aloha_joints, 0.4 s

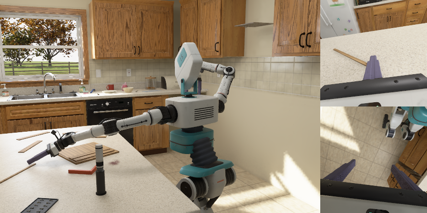R joints -13 136 36 90 -44 103 -154, 382 -333 312, 0 0 -100, 1 100 0, 128. L joints 58 77 -77 52 23 -46 -88, 433 910 22, 23 88 -42, 97 -25 0, 0. Torso joints 203. Base. Camera -1280 1255 594, 79 -59 -16, -60 -80 -1
[1.018, 1.344, -1.344, 0.915, 0.400, -0.798, -1.534, 0.00, -0.220, 2.368, 0.633, 1.575, -0.769, 1.798, -2.684, 1.00, 0.203, 0.000, 0.000, 0.000]

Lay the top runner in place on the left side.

[0.992, 1.344, -1.350, 0.922, 0.387, -0.793, -1.496, 0.00, -0.220, 2.369, 0.633, 1.575, -0.769, 1.798, -2.683, 1.00, 0.203, 0.000, 0.000, 0.000]
